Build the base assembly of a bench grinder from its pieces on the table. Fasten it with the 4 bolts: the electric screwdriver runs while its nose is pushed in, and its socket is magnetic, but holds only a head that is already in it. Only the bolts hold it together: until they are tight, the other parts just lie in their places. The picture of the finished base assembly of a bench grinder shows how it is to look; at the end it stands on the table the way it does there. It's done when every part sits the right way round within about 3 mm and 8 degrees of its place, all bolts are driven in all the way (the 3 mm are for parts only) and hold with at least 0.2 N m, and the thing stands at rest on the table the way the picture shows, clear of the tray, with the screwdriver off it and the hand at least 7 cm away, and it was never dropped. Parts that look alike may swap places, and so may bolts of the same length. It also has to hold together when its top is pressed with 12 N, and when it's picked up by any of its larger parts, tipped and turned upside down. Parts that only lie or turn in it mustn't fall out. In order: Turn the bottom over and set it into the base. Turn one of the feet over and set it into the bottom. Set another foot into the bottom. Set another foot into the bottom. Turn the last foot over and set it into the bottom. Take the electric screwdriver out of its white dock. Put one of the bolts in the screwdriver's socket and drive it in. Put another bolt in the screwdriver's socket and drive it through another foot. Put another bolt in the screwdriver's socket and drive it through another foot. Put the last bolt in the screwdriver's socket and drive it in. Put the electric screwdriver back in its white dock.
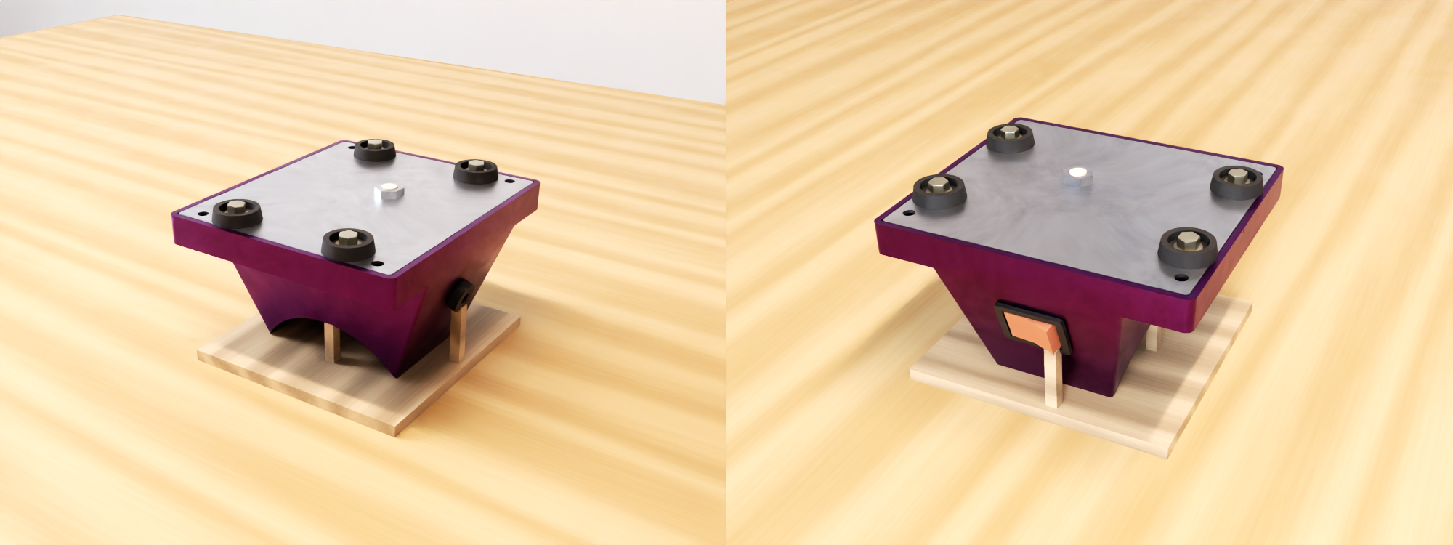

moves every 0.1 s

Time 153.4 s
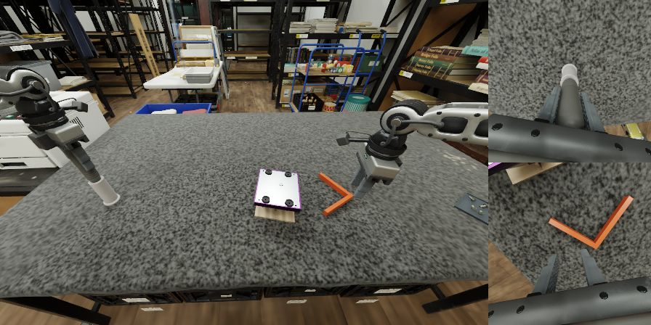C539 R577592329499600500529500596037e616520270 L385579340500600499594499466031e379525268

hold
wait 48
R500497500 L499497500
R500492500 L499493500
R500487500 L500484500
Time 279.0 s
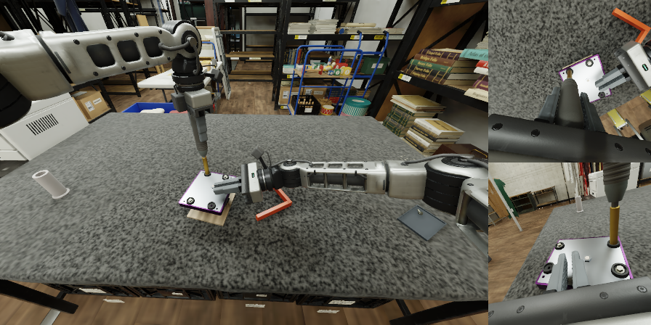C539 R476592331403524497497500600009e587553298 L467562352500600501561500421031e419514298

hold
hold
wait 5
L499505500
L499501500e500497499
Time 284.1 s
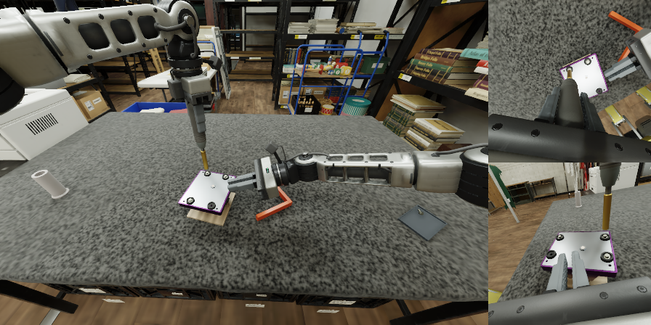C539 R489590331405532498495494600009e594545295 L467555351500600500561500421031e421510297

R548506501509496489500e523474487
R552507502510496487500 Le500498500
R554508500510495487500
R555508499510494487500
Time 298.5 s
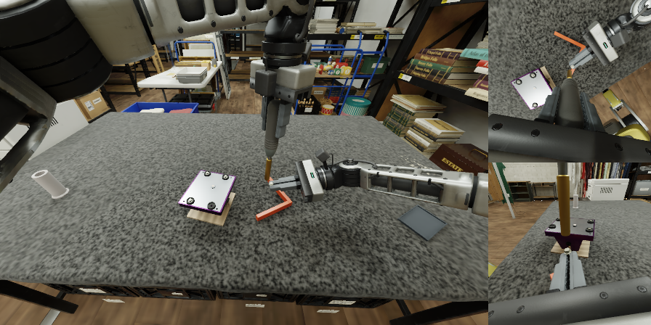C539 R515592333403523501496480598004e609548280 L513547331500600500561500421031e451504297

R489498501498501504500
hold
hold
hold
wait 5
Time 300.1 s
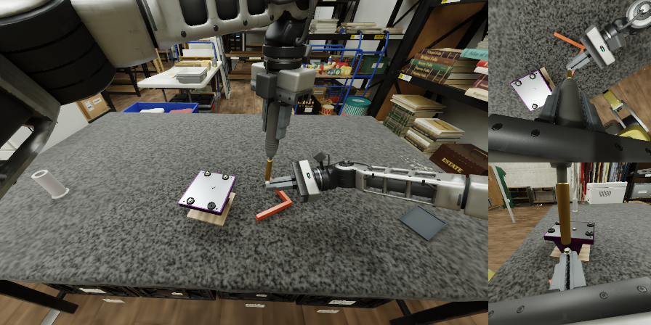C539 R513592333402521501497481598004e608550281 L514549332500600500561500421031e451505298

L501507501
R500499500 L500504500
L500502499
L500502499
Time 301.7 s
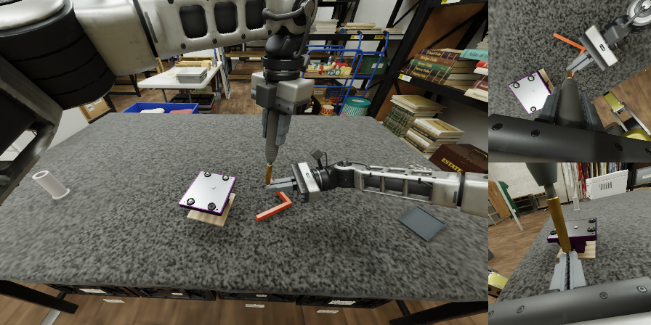C539 R514593332402521498498498600004e607549283 L514552332501600501561500421031e450506298

R500499500498500501500 L499503500
L499504499
L499504499
L500504500
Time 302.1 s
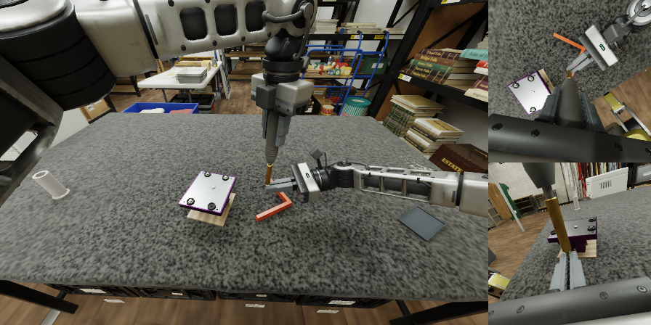C539 R513593332402521498498501600004e607549283 L514553332501600501561500421031e450507299

hold
hold
hold
hold
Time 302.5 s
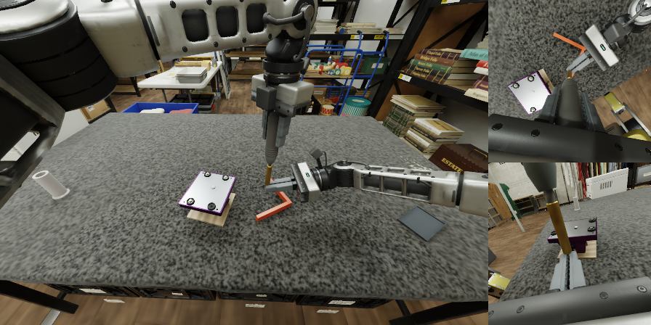C539 R513593332402521498498500600003e607549283 L514553332500600501561500421031e450507299

hold
hold
hold
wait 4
R501499500500500500521
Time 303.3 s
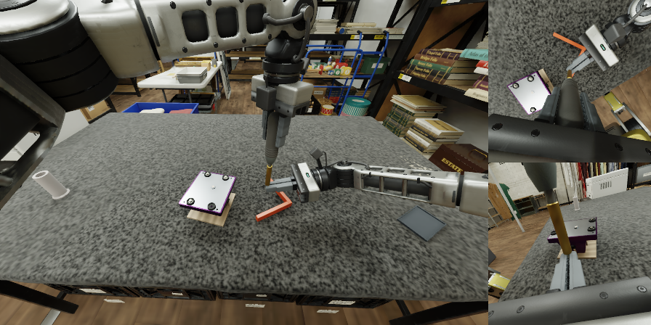C539 R513593332402521498498500600003e607549283 L514554332500600500561500421031e450507299

L499501499
R500500499 L499499500
hold
hold
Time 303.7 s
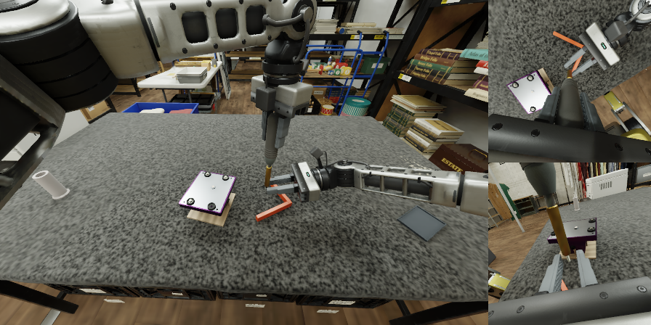C539 R514592332402520498498500600024e607549283 L514554332500600500561500421031e450507299

hold
hold
L500498500
hold
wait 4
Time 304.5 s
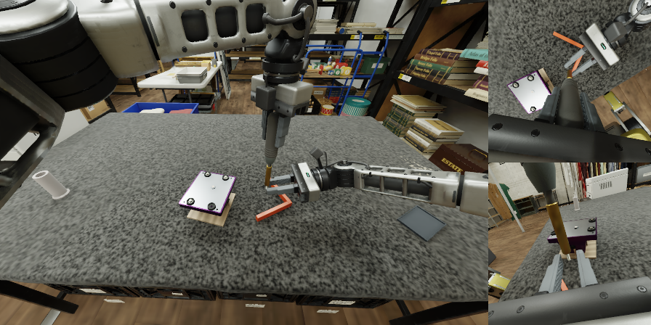C539 R514593332402521498498500600024e607549283 L514554332500600500561500421031e450507299

R502499500 L500497500
R505499500 L500495500
R508499500 L500491499
R509498500 L498489499
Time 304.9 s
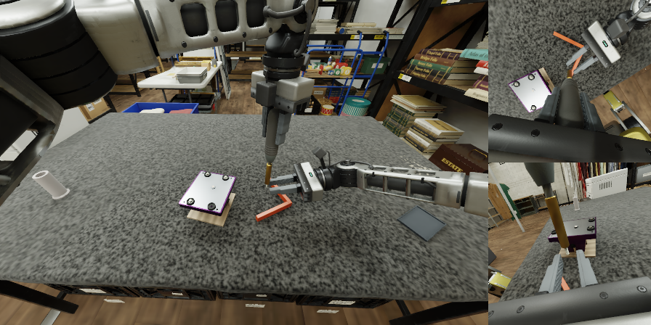C539 R516592332402521498498500600024e608549282 L514551332500600500561500421031e451506298

R505497500 L492489497
R498497500500500500486 L483491495
R484496500500500499500 L471495491
R470496500 L462499488
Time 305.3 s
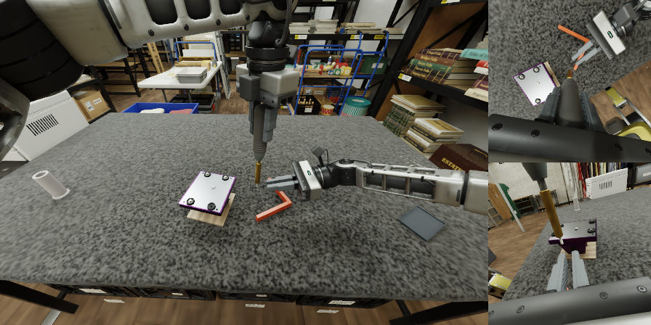C539 R512591332402521498498500600010e607548282 L504549329500600500561500421031e442504298

R459496500500500499500e483499518 L455502485e451496493
R453497499500500498500 L452504483
R452497498 L452503483
R455498498500500499500 L456503485
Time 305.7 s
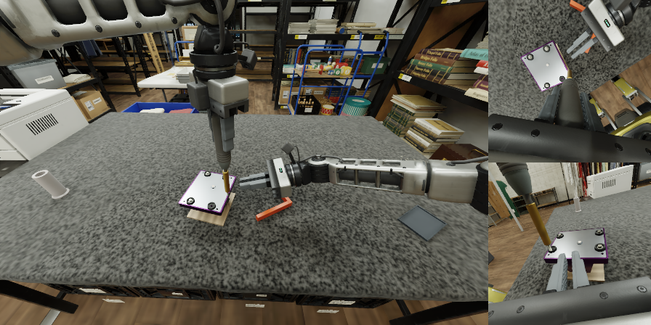C539 R492589332403523497497501600010e599548291 L484550322500600500561500421031e421503294

R462501498500500499500 L465507488
R469504499 L474510492
R478507499 L485509496
R486507500 L494507498
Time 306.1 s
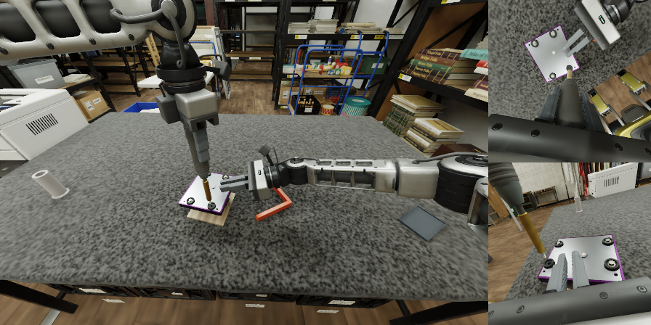C539 R480591331403524497497501600010e590551296 L475554319500600500561500421031e409506290

R492505500
R495503500 L500501500
hold
hold
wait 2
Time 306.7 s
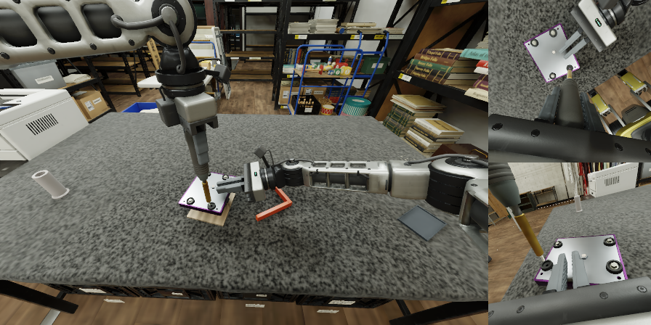C539 R478592331403524497497501600010e588552297 L474555319500600500561500421031e408507290

hold
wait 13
L500501500
L501503501
L502504501
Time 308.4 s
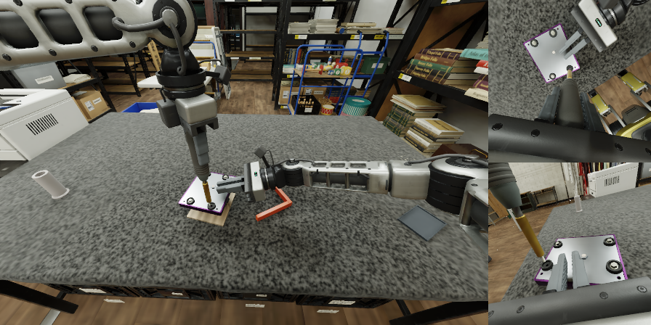C539 R478592331403524497497501600010e588552297 L475555319500600500561500421031e408507291

L502504501
L501504501
L500503500
L500502500
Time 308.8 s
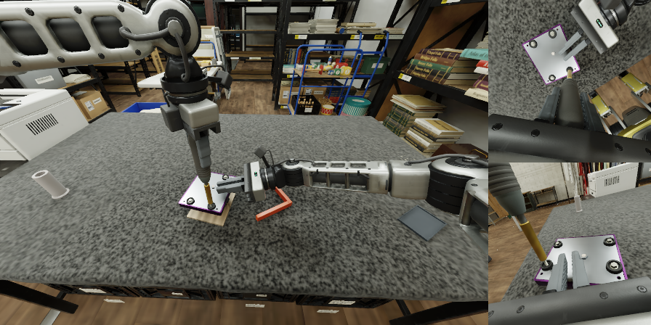C539 R478592331403524497497501600010e588552297 L475557319500600500561500421031e409508291

hold
L500500500
L500501500
L500502500
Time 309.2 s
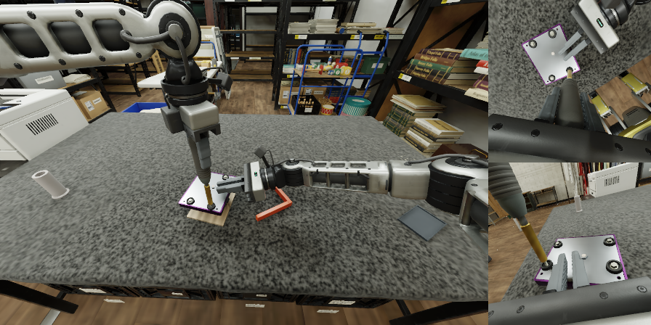C539 R478592331403524497497501600010e588552297 L475558319500600500561500421031e409508291

L500502500
L500501500
hold
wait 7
L500500500
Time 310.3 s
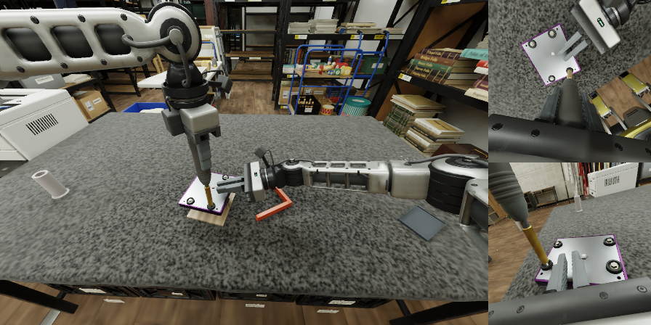C539 R478592331403524497497501600010e588552297 L475559319500600500561500421031e409509291

L500501500
L500502500
L500503499
L500504499
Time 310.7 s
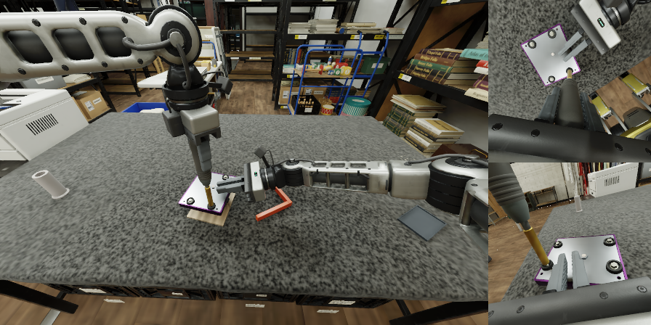C539 R478592332403524497497501600010e588552297 L475560319500600500561500421031e408509291

L500505500
L500506500
hold
L500505499
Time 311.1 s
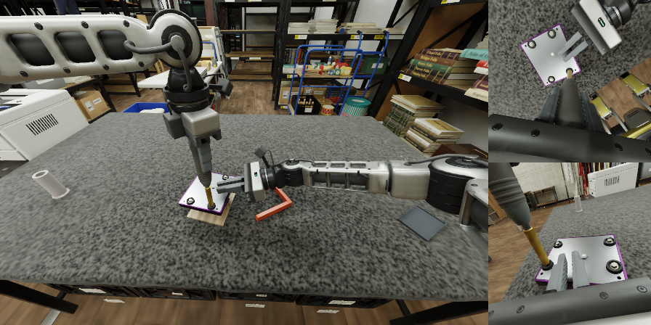C539 R478592332403524497497501600010e588552297 L475561320500600500561500421031e408509292

L500505500
L500506500
hold
hold
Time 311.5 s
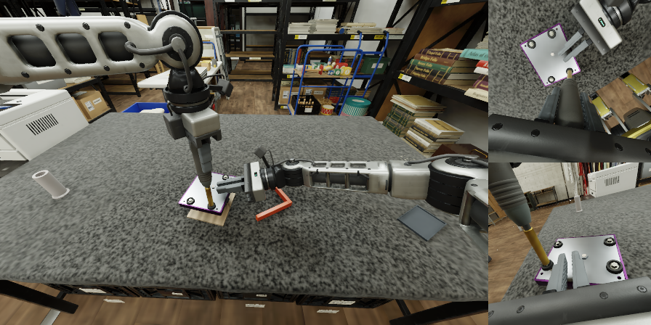C539 R478592332403524497497501600010e588552297 L475561320500600500561500421031e408509292

L499506500
hold
R500501501 L500506500
hold
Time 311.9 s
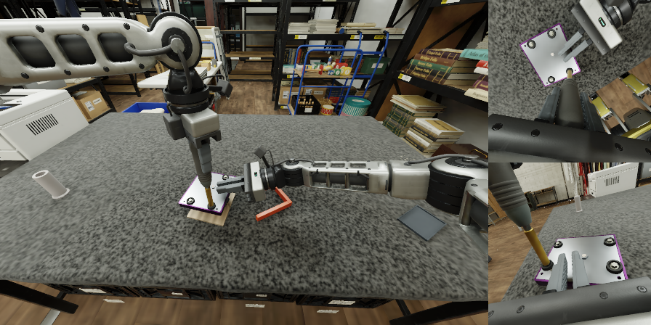C539 R478593332403524497497500600010e588553297 L475561320500600500561500421031e408510292

L500507500
hold
L500507499
R500500500
